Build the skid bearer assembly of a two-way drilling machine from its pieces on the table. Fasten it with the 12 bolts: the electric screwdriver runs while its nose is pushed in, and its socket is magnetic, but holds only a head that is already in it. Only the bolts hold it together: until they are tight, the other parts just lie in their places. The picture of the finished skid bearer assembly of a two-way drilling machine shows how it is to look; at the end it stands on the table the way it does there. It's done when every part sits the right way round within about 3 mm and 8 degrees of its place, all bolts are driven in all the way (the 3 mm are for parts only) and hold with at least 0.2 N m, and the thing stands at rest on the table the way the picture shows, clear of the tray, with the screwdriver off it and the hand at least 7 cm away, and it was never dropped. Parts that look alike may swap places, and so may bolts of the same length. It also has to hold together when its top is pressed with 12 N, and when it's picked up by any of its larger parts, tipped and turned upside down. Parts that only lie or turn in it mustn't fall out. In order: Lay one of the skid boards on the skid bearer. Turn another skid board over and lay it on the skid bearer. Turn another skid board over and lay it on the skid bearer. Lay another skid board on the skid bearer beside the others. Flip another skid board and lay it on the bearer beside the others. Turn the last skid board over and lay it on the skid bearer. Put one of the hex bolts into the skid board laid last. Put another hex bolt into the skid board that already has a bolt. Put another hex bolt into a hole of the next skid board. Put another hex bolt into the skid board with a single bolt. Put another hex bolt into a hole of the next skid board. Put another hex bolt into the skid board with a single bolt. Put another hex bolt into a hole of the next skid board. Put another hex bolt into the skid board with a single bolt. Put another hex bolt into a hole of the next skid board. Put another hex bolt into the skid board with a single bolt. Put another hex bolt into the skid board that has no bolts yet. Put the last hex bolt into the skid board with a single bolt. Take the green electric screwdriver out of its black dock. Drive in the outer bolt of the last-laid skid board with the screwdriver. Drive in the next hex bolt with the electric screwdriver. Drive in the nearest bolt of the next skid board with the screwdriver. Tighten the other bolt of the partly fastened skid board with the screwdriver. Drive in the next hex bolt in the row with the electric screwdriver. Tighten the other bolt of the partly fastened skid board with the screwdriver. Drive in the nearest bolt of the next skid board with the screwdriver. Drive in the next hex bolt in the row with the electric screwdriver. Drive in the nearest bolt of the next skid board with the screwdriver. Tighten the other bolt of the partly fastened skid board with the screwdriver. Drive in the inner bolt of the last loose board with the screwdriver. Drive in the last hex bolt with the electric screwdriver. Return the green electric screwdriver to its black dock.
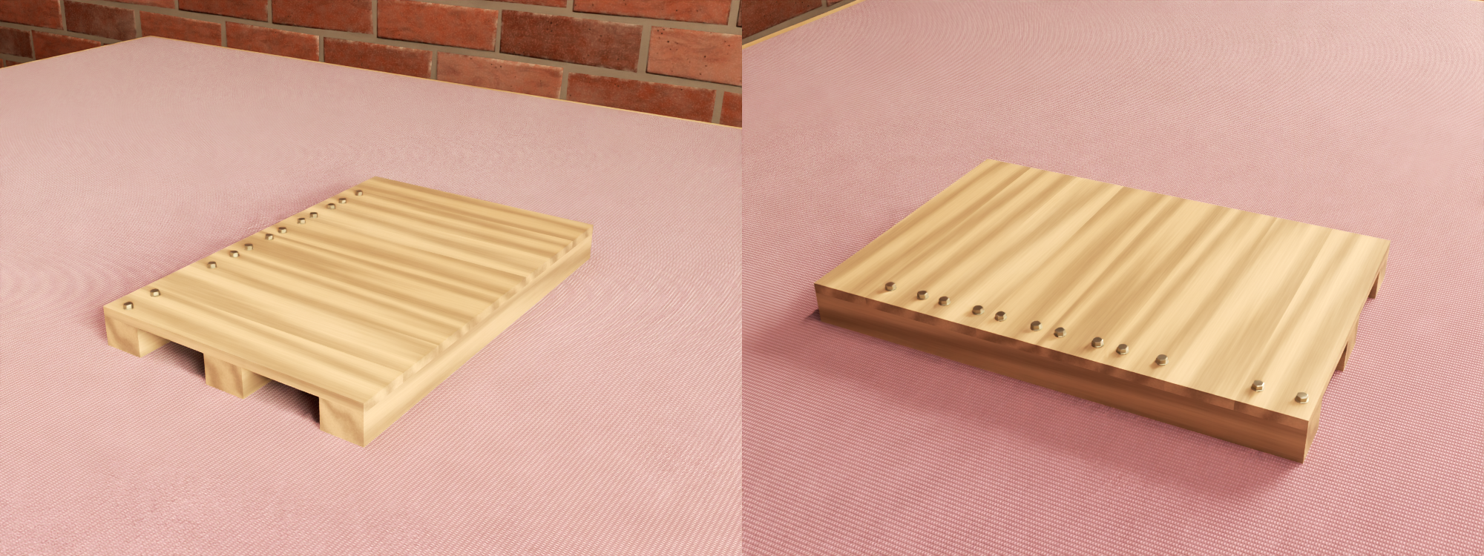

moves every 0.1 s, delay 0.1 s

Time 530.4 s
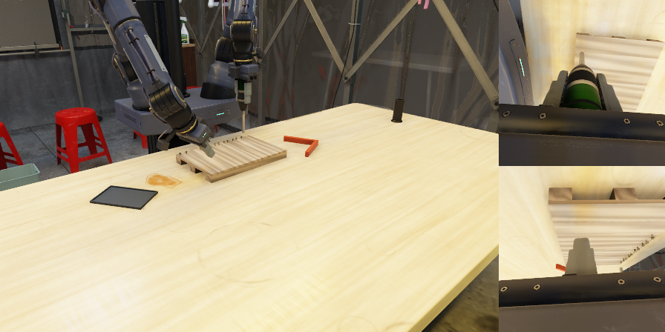C523 R468604510542579544428499570000e408492511 L491579576500600500563500423038e498462628

R501509501
R500506501
hold
hold
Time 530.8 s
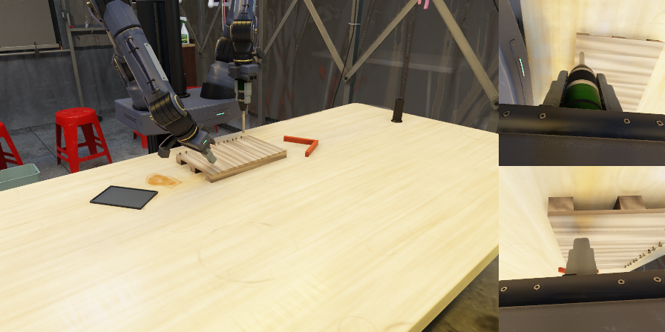C523 R469608510544579543429500571000e408496509 L491579576500600500563500423038e498462628

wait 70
L499499500
R500501501 L498501499
R500503501 L496502498
R500505500 L495503498
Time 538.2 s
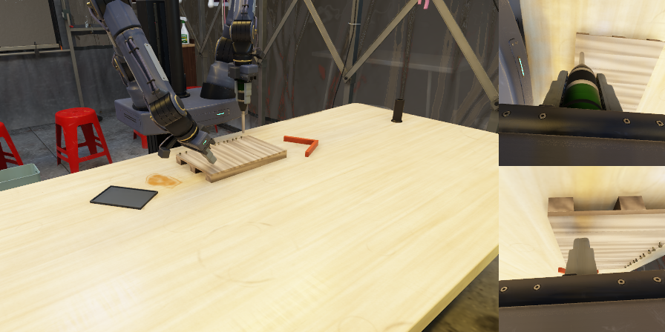C523 R469608510543579543429500571000e408496509 L490580576500600500563500423038e497462627

R500505500 L496503499
R500504501 L497503500
R500502501
hold
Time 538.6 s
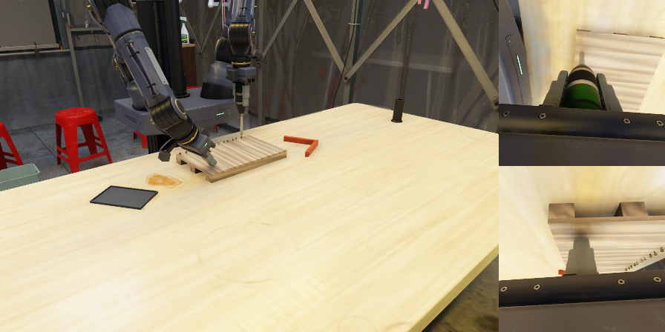C523 R469611510544579543429500571000e409498507 L489582575500600500563500423038e496462624

L500499501
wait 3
R500500501
R500501501
R500502501
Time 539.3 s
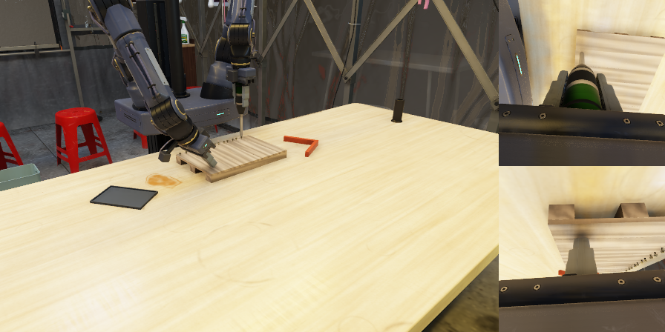C523 R469611510544579543429500571000e409498507 L489582575500600500563500423038e496462624

R500502501
R500502501
R500503501
hold
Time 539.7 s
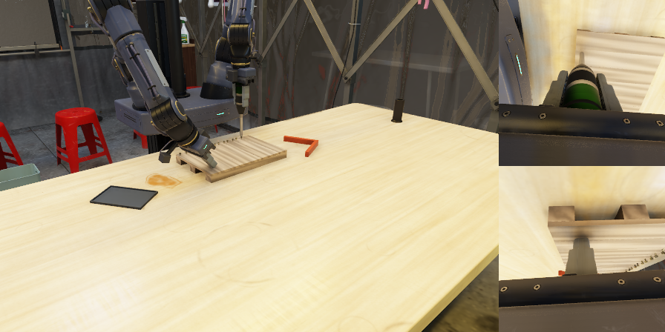C523 R469612510544579543429500571000e409498507 L489582575500600500563500423038e496462624

R500502501
hold
hold
hold
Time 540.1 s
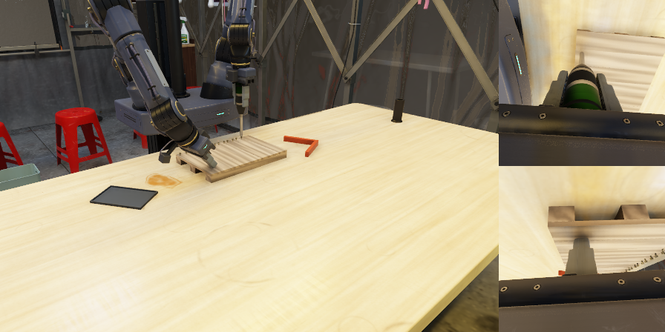C523 R469612510544579543429500571000e409499507 L489582575500600500563500423038e496462623

hold
hold
hold
hold
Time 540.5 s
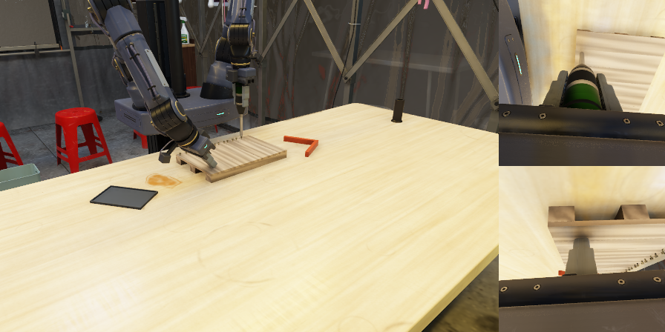C523 R469612510544579543429500571000e409499507 L489582575500600500563500423038e496462623

hold
hold
hold
hold
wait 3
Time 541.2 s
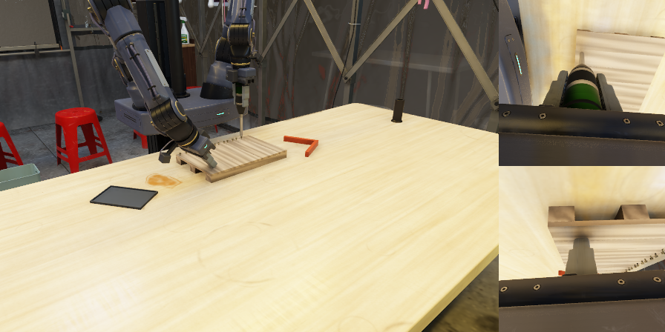C523 R469612510544579543429500571000e409499507 L489582575500600500563500423038e496462623

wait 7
L500499500
L500502500
L500504500
L500505501
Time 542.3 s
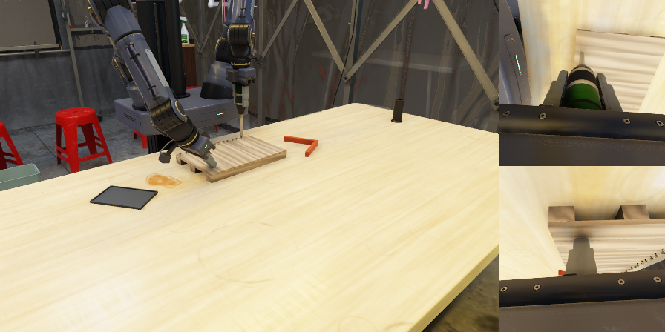C523 R469612510544579543429500571000e409499507 L489583574500600500563500423038e496462623

L500506501
L500506501
hold
hold
